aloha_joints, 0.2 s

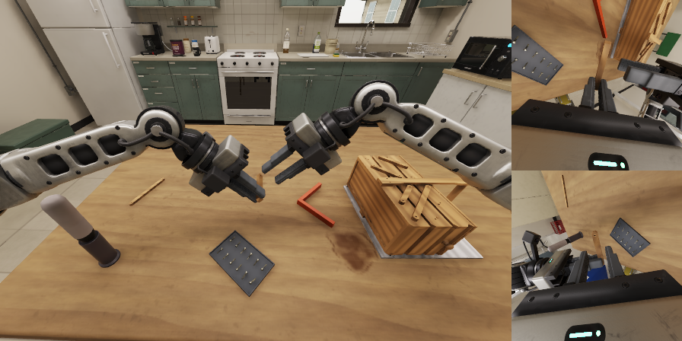R joints 73 41 -62 106 -77 70 60, 430 -30 237, 0 71 -71, 0 -71 -71, 32. L joints 75 43 -71 115 -80 60 67, 393 6 211, 0 -71 -71, 0 -71 71, 9. Torso joints 360. Base. Camera 126 2 485, 78 2 -62, 2 -100 0
[1.310, 0.748, -1.244, 2.002, -1.391, 1.048, 1.161, 0.08, 1.266, 0.721, -1.077, 1.855, -1.337, 1.216, 1.050, 0.29, 0.360, 0.000, 0.000, 0.000]

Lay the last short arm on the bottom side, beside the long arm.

[1.310, 0.748, -1.244, 2.002, -1.391, 1.048, 1.161, 0.00, 1.259, 0.710, -1.086, 1.855, -1.352, 1.204, 1.054, 0.30, 0.360, 0.000, 0.000, 0.000]
